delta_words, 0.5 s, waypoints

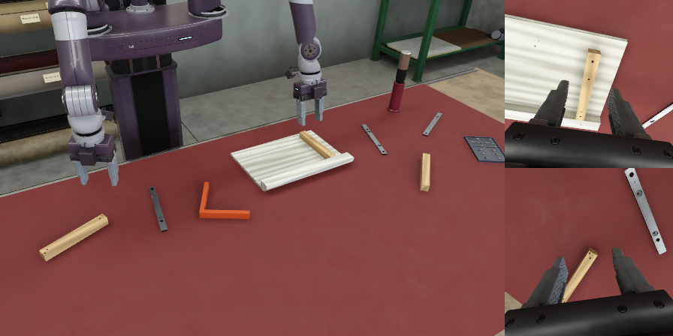R -371 658 874, -3 100 8, 100 3 -1, 64. L 193 687 1242, 8 99 -14, 88 0 48, 56. Base. Camera 1543, 1 58 81, 100 -1 0

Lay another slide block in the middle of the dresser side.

R left 34 down 23 near 67 tipnear 5 cw 38 L right 0 B500500500
